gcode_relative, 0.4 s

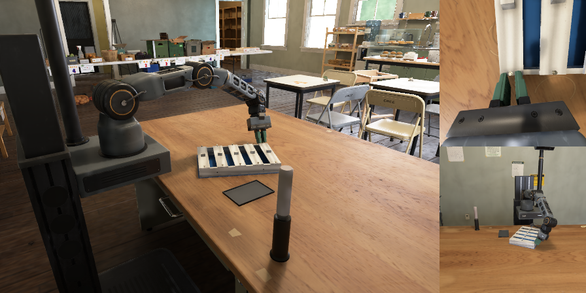R 652 -25 49, -13 -42 -90, -93 36 -3, 13. Base. Camera -169 -914 514, 52 77 -38, 83 -56 -2

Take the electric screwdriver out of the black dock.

G91 G1 X-3.1 Y-2.3 Z21.7 A0.5 B0.0 C-0.5 S21.0
